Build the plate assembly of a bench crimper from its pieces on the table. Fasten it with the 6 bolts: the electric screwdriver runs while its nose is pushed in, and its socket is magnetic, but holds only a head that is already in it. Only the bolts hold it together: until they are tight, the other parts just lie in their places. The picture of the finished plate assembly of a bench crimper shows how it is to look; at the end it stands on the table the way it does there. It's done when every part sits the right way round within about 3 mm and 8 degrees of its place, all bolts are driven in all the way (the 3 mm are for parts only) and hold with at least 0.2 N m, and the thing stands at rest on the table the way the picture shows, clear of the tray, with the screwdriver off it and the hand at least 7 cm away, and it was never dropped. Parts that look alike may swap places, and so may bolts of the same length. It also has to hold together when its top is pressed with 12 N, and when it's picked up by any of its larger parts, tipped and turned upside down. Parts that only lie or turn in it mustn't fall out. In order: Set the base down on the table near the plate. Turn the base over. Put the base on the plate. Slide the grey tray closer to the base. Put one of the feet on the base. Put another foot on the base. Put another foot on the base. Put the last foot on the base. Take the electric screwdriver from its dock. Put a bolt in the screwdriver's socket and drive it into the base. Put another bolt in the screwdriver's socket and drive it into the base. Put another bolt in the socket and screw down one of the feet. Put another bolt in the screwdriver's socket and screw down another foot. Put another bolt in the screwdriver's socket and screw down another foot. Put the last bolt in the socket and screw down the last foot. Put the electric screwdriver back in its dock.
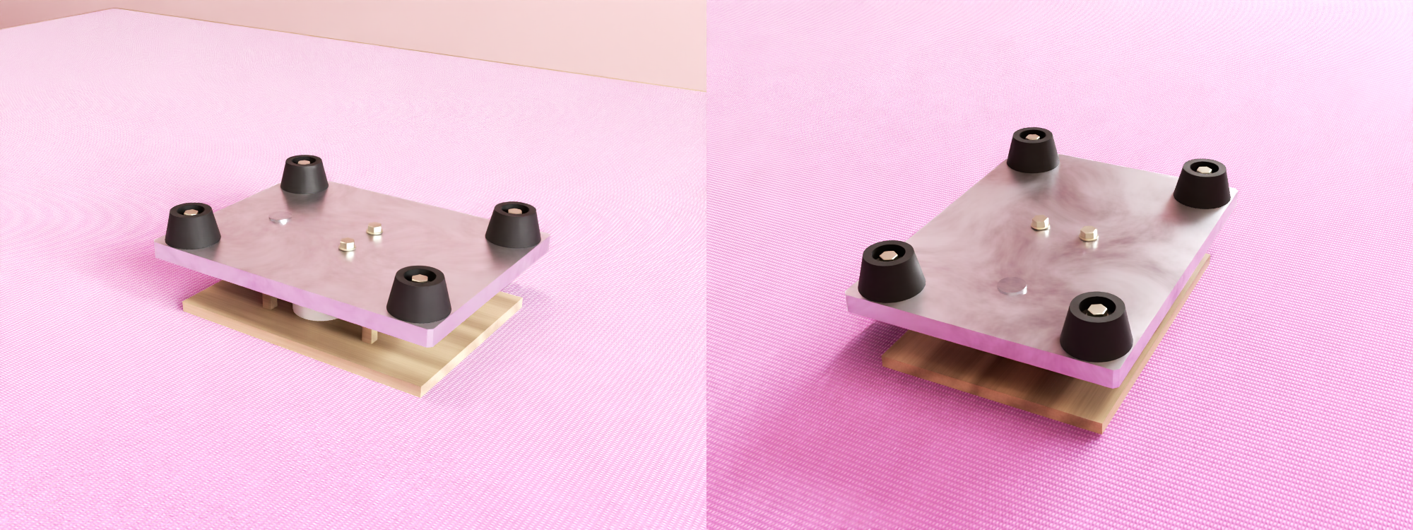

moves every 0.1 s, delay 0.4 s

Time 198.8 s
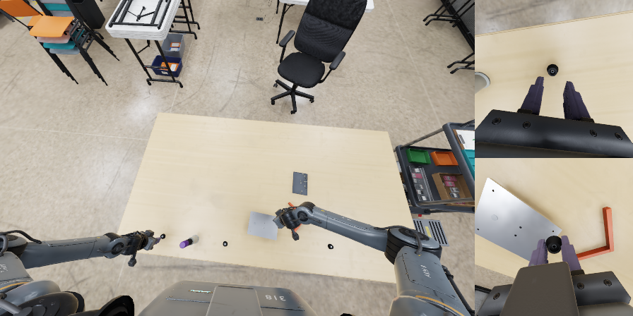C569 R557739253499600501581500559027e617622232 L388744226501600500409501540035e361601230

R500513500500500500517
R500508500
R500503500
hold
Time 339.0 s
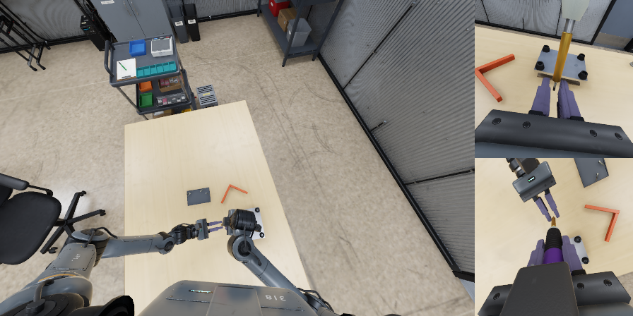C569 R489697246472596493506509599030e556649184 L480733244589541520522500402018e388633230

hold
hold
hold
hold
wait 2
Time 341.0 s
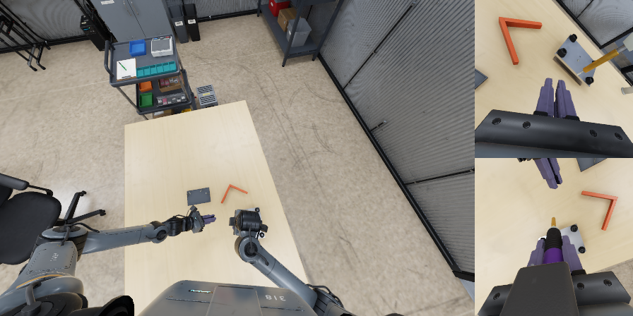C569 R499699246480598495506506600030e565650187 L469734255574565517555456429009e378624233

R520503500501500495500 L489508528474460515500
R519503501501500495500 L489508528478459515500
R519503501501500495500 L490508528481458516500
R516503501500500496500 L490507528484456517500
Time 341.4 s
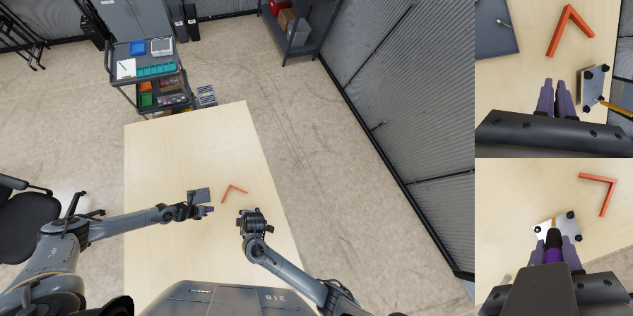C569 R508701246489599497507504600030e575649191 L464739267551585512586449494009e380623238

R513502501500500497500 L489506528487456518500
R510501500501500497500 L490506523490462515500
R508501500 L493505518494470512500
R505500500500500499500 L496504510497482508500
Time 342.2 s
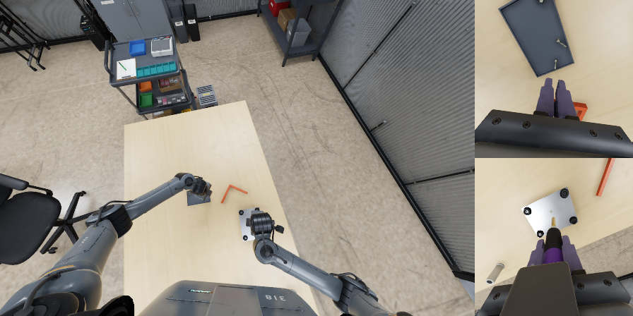C569 R521704247500600500507500600030e587647197 L454745289502600499536500593009e401634248

hold
hold
hold
hold
hold
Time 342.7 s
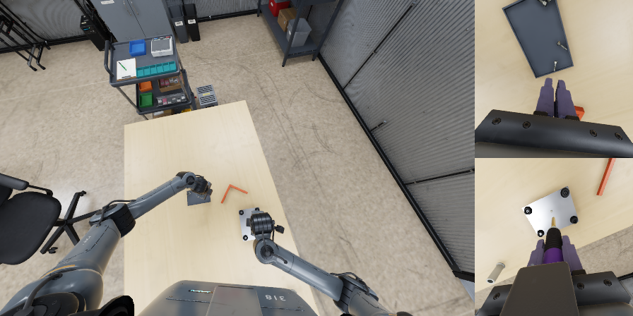C569 R520704247500600499507501600030e587647197 L454745289501600499534501594009e403634249

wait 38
R500500500 L500501500500500500504
R504507500 L494510502
R508515500 L487522504500499500500
R508516499 L485529505
R505512500 L487530505
R504508501 L492524504
R501506500 L497516501
R500505500 L500509500
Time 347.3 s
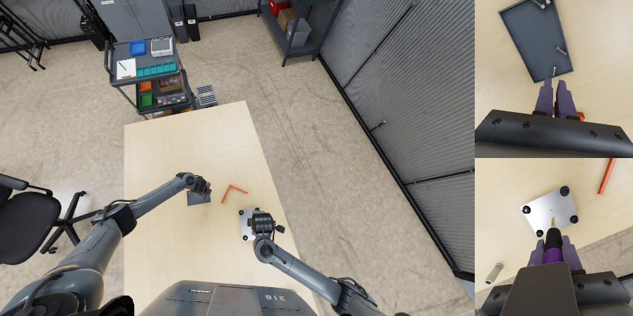C569 R522707247500600499507501600030e584647192 L451750290501600499534501594013e405635249

R500505500 L501505500
R500503501 L500504501
L500504500
hold
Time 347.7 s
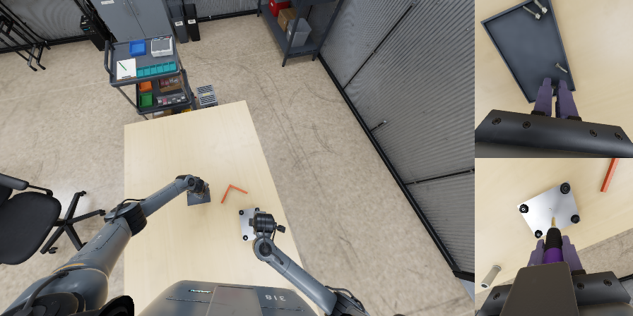C569 R524712247500600499507501600030e579647185 L447761292501600499533501594013e412637251

hold
hold
hold
hold
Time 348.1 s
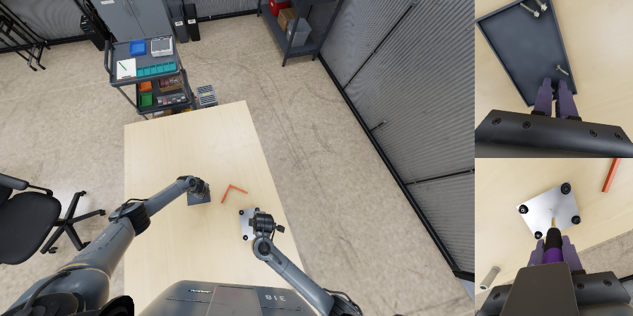C569 R524714247500600499507501600030e577647184 L447763292501600499533501594013e414638251

R500501500 L500500501500500500487
R500502500
R500503500 L500500500
R500503500
R500502499
R501502499
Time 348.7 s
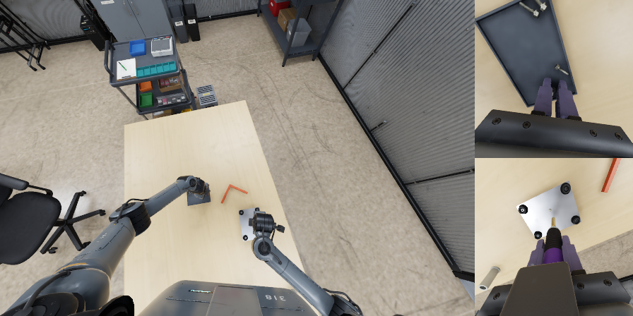C569 R524714247500600499507501600030e576647183 L447763292501600499533501594013e414638251

hold
R500500500
L498500499
L495500495
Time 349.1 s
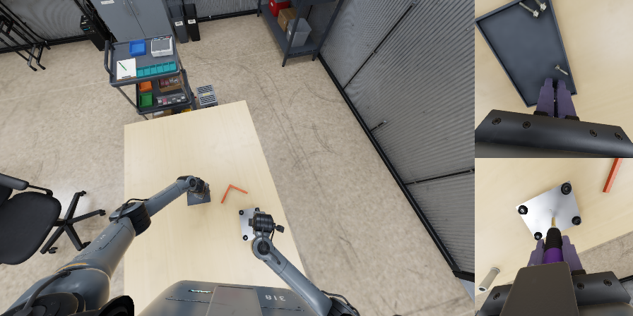C569 R524715247500600499507501600030e574647182 L447763292501600499533501594008e414638251

L493500492
L493501492
L494501493
L492500493
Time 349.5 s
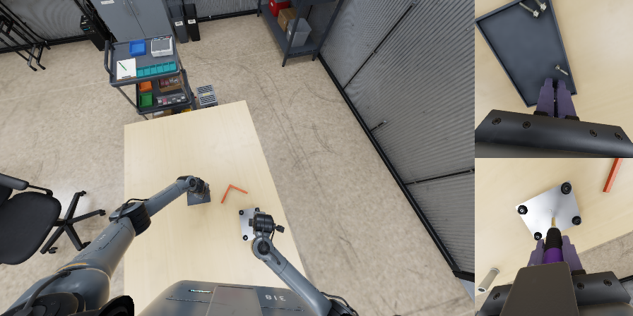C569 R524716247500600499507501600030e574647181 L447763292501600499533501594008e414638251

L494500495500500500514
L498500498500500500505
hold
hold
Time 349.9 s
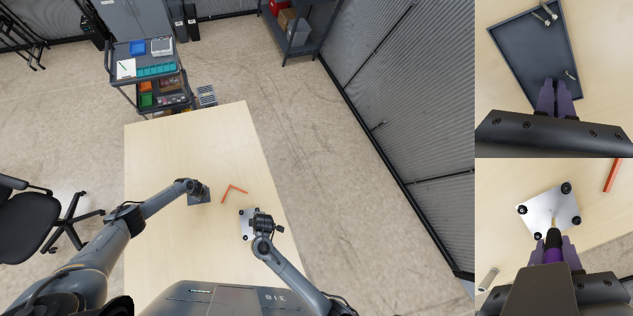C569 R524716247500600499507501600030e574647181 L444763289501600499533500594008e410638248

hold
hold
hold
hold
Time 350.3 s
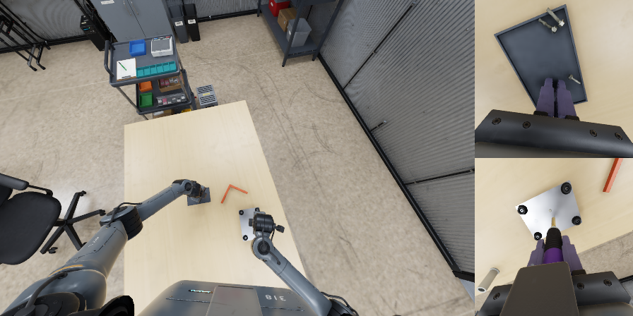C569 R524716247500600499507501600030e574647181 L443763287501600499533500594013e408638248

hold
hold
L501500500
L504500499
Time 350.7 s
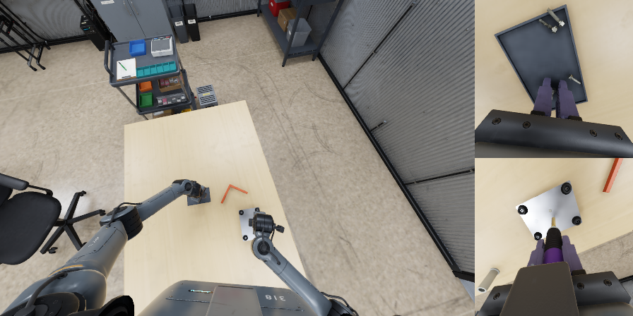C569 R524716247500600499507500600030e574647181 L443763287501600499533501594013e408638248

L507500498
L508500497
L507500497
L507500497
L507501498
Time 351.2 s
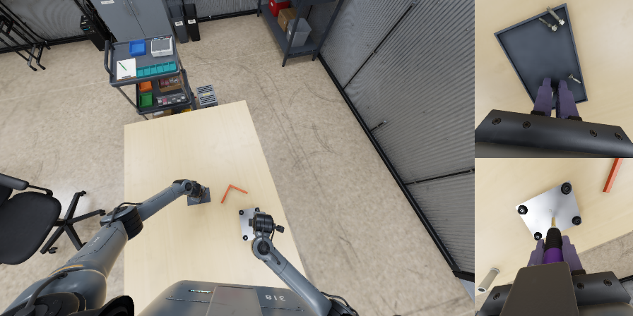C569 R524716247500600499507501600030e574647181 L443763287501600499533500594013e408638248

L506502498
L504502499
hold
hold
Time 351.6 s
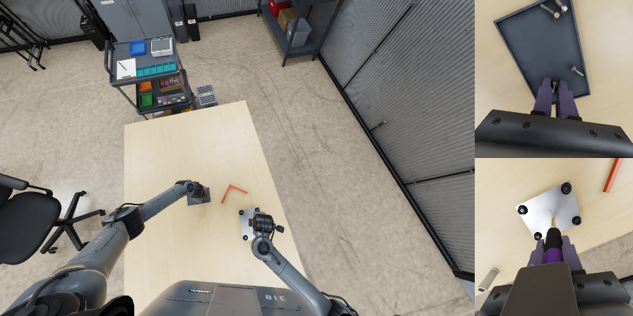C569 R524716247500600499507501600030e574647181 L447763286501600499533501594013e409638247

L502501499
L502501499500500499486
L501501499
hold
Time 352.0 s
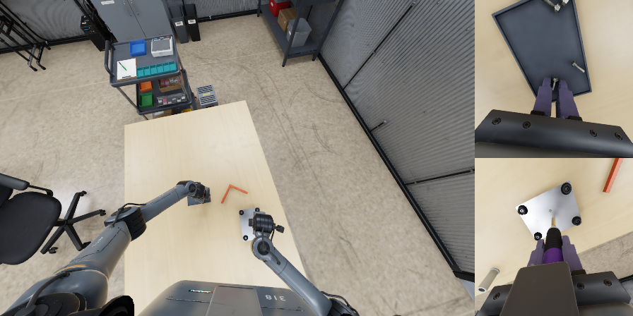C569 R524716247500600499507501600030e574647181 L448764286500600499533501594013e411639247

hold
hold
hold
hold
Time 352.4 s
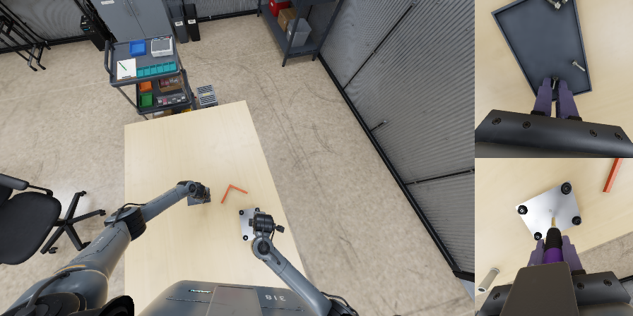C569 R524716247500600499507501600030e574647181 L448764285500600499533501594013e411639247

hold
hold
hold
hold
hold
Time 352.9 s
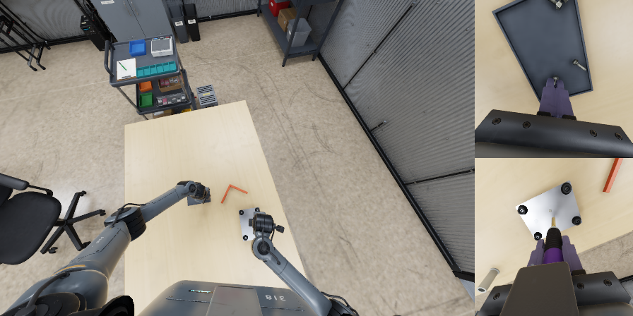C569 R524716247500600499507501600030e574647181 L448764285501600499533501594003e410639247

hold
hold
hold
hold
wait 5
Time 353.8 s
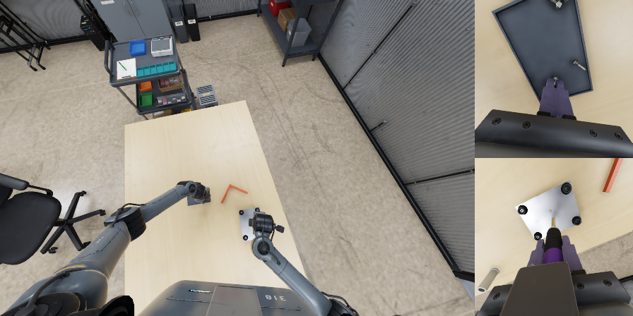C569 R524716247500600500507500600030e574647181 L448764285501600499533501594003e410639247

hold
hold
hold
hold
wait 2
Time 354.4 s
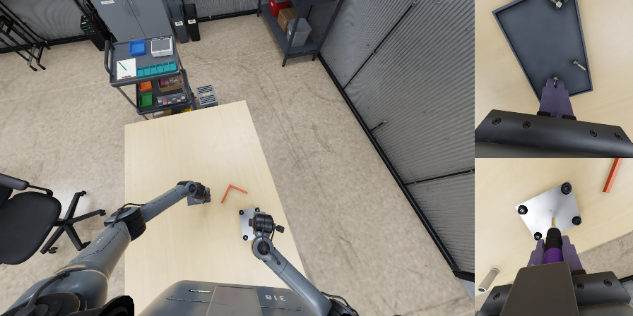C569 R524716247500600499507501600030e574647181 L448764285501600499533501594003e410639247

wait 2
R500501500 L500492500
R501503500 L500478499
R501505499 L506468497502507498500
R501507499 L515464493504516495500e470485500
L527472487506527492500
R501504498 L537485483510537490500
L543494479513541489500
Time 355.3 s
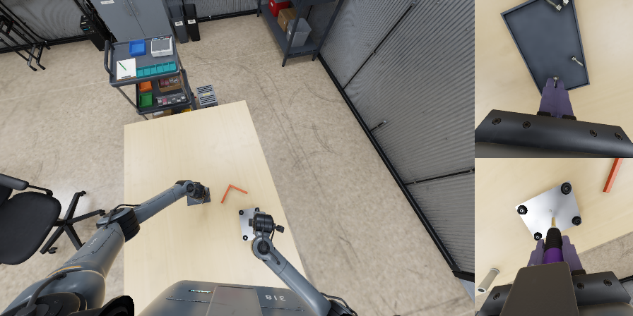C569 R524716247500600499507501600030e573647180 L449757285501600500535500594003e406637246

R501505498 L543496478516541490500
L543496479518541492500
L545496479521541493500
L545496479523539493500
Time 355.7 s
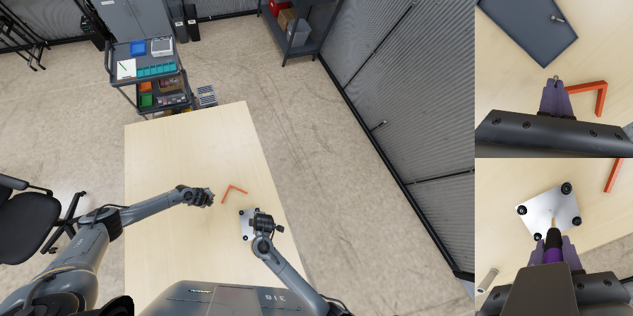C569 R524717247500600499507501600030e572647179 L462747279515598508572483568003e396632246

R501505498 L543496479525538495500
L543495480527537496500
L542494480528535497500
R501505498 L541494479530533499500
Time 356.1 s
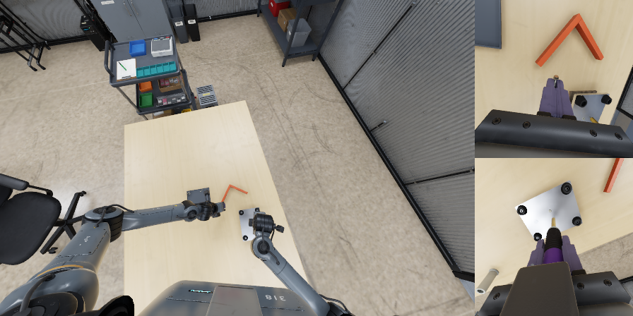C569 R524717247500600499507501600030e571647179 L482745270536591520593463506003e397632247

L542495479532531500500
L536496482528526500500
R501505498 L527496487522519500500e522511491
L515498493514511500500
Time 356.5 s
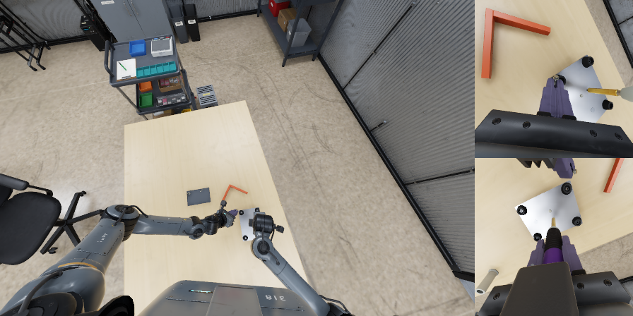C569 R524717247500600500507500600030e571647179 L501743261554578531576470443003e405636248

R501505499
hold
R501505499 L499500501
hold
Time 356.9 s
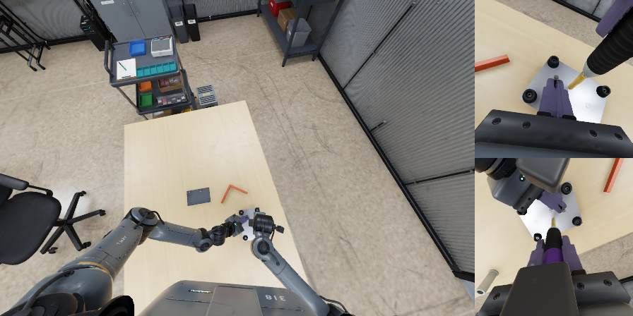C569 R524718246500600500507500600030e571647178 L516741254566565538551499414003e418641246

R501505498
hold
R501506499
hold
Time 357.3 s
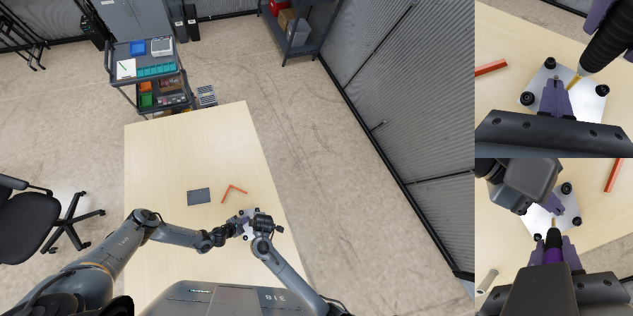C569 R524718247500600500507500600030e571647179 L516741253567564538549501413003e420642245

hold
hold
hold
hold
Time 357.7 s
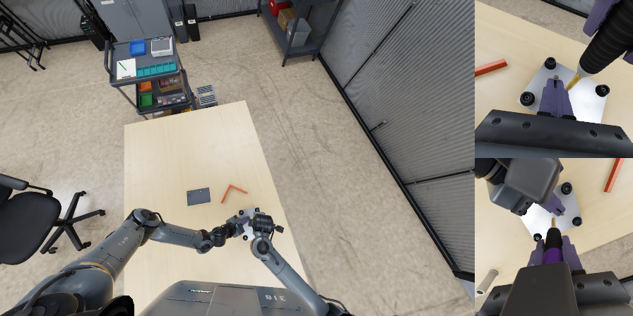C569 R524718247500600500507500600030e571647179 L516741253567564538549500413003e419642245

hold
R501506498
hold
L504506502
